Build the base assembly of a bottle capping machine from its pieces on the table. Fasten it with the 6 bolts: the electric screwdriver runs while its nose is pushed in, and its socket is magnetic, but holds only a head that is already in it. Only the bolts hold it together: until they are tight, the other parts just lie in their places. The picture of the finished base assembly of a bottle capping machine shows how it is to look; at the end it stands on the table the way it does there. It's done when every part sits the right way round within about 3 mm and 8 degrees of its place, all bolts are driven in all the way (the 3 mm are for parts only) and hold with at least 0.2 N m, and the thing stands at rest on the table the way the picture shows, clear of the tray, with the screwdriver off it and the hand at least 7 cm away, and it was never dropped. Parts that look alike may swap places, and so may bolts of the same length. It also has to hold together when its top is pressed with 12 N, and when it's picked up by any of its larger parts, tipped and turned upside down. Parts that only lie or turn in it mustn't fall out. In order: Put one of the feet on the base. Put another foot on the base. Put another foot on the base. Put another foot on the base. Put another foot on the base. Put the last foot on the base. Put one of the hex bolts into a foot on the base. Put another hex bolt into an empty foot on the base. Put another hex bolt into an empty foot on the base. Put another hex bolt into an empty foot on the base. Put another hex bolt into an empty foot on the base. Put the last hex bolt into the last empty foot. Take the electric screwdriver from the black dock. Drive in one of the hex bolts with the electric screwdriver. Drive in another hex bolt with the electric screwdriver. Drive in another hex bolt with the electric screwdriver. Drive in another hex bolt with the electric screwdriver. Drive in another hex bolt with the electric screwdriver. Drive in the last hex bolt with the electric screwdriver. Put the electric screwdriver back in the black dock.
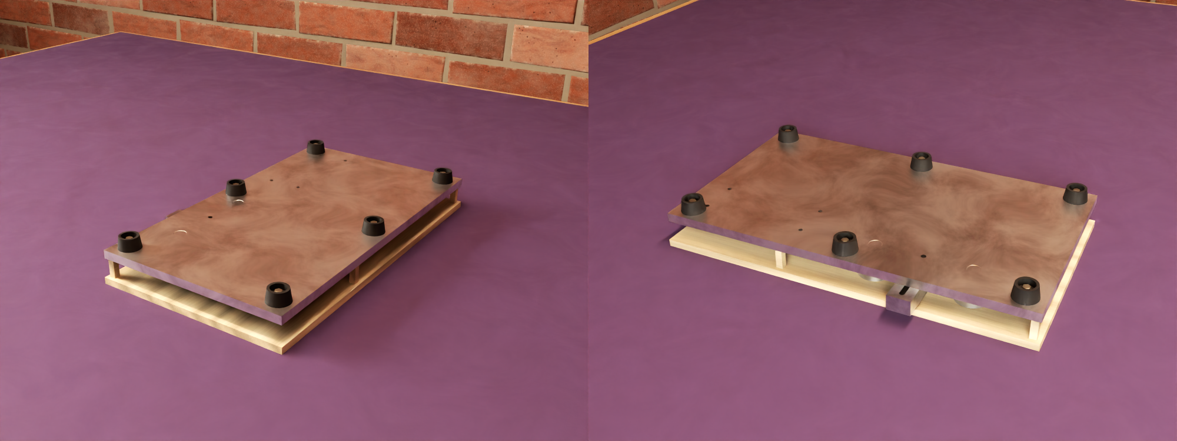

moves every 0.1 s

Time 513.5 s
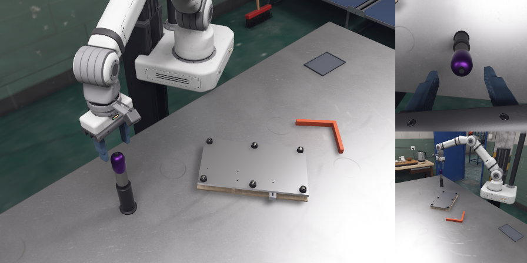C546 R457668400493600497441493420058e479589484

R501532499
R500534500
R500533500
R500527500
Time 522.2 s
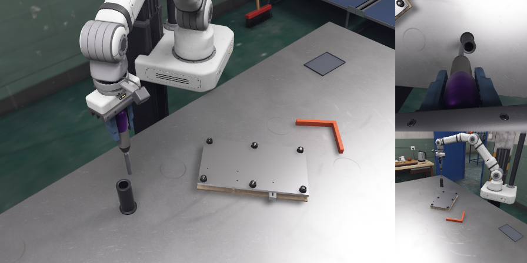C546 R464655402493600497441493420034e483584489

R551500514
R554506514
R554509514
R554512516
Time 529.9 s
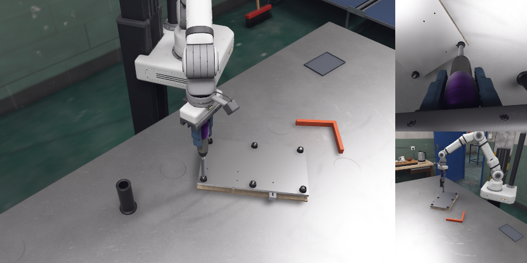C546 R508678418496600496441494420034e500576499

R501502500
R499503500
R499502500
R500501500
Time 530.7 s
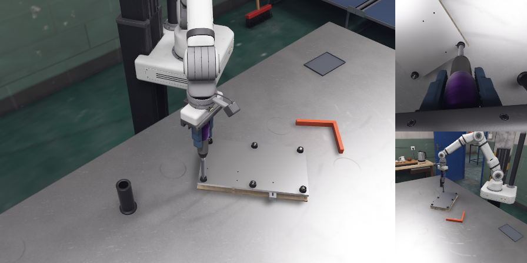C546 R508679418496600496441494420034e500576498

hold
hold
hold
hold
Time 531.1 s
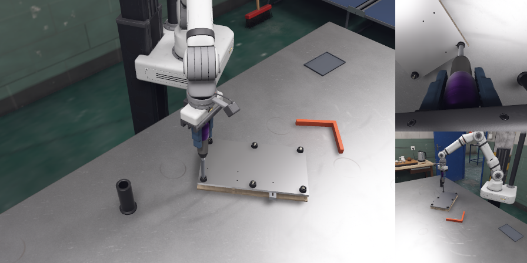C546 R508679418496600496441494420034e500576498

hold
hold
hold
hold
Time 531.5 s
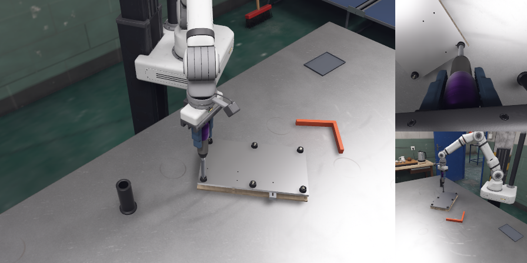C546 R508679418496600496441494420034e500576498

hold
hold
hold
hold
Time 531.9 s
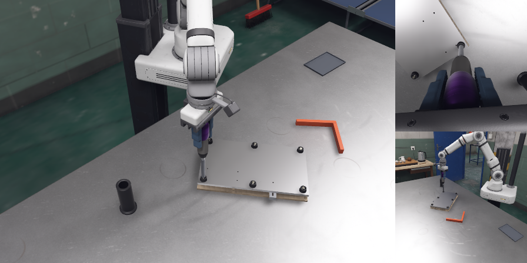C546 R508679418496600496441494420034e500576498

hold
hold
hold
hold
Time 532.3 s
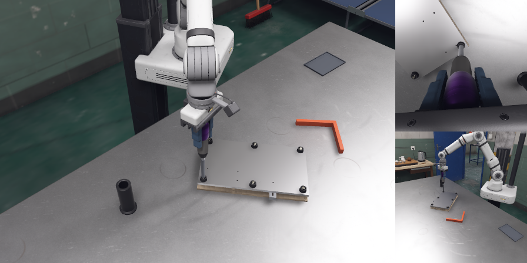C546 R508679418496600496441494420034e500576498

hold
hold
hold
hold
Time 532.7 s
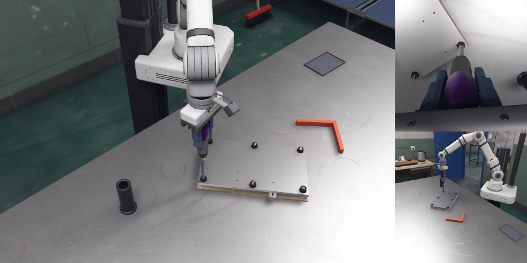C546 R508679418496600496441494420034e500576498

hold
hold
hold
hold
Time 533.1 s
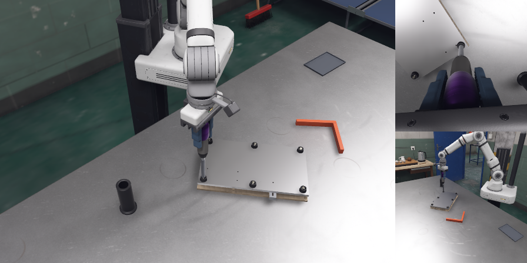C546 R508679418496600496441494420034e500576498

hold
R502501500500500501500
R504501499501500502500
R504500499501500502500
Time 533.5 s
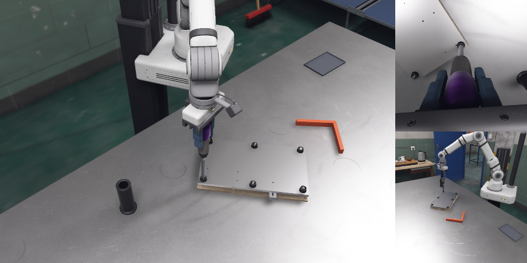C546 R509679418493600497441493420034e501576498

hold
hold
hold
hold
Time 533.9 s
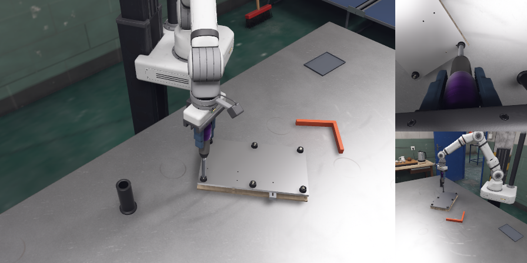C546 R509679418493600497441494420034e501577497

hold
hold
hold
hold
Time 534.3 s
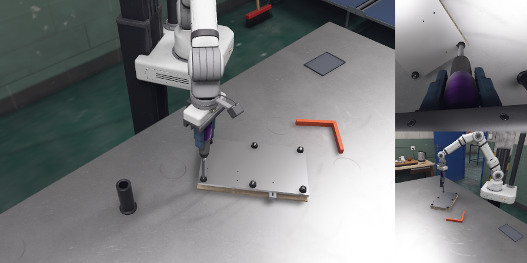C546 R509679418493600497441494420034e501577497

hold
hold
hold
hold
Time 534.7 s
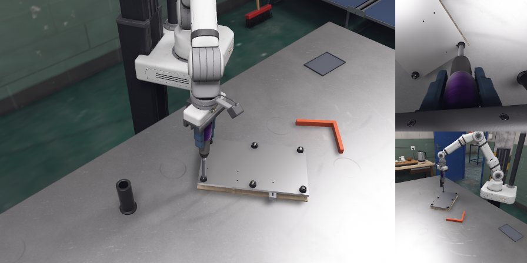C546 R509679418493600497441494420034e501577497

hold
hold
hold
hold
hold
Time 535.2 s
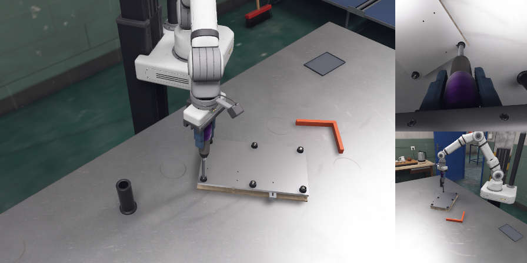C546 R509679418493600497441494420034e501577497

hold
hold
hold
hold
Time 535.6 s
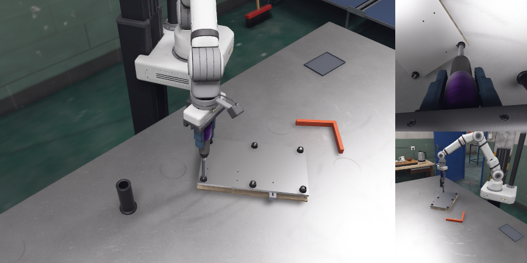C546 R509679418493600497441494420034e501577497

R501499500
R501498500
R500496500
R500495500500501500500
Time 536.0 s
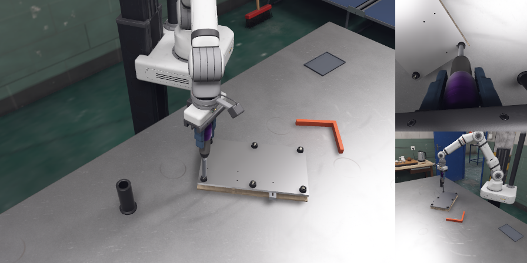C546 R510679418493600497441494420034e501577498

R501494499500507500500
R503495498500514500500
R504495497500518500500
R504496498500519500500
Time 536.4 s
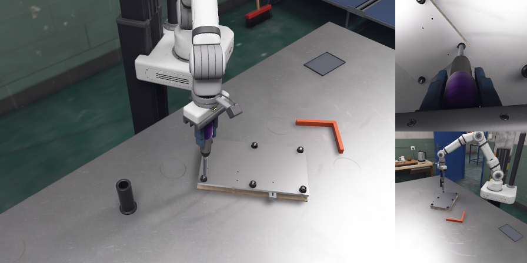C546 R511677416493600498429494430034e502576498

R504496498500519500500
R504496498500519500500
R503497497500519500500
R503498498500517500500
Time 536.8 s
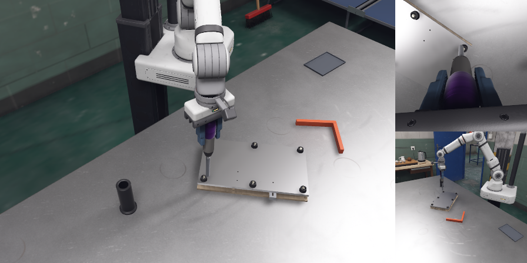C546 R512676414493600500415494448034e502577497

R502499499500511500500
hold
R500499500500501500500
hold
